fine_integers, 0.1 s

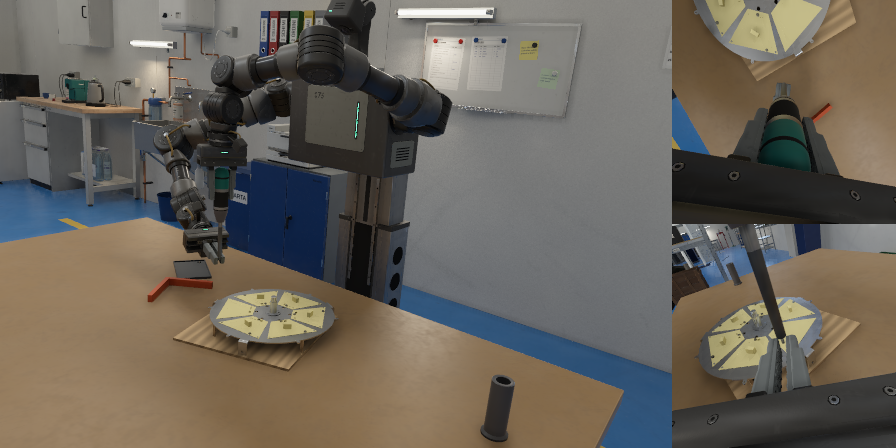R 497 -63 881, 33 91 -24, 94 -34 0, 7. L 501 -51 1051, 0 0 -100, 90 -43 0, 36. Base. Camera 1362 953 1353, -77 -58 -26, -61 79 7
49696,-6264,88147,-16655,-11610,-13072,706,50061,-5102,105143,26529,16762,34,3576,0,0,0

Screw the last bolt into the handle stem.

49081,-7728,88530,-16659,-11613,-13070,853,49935,-4504,105725,26527,16758,51,0,5,-6,0
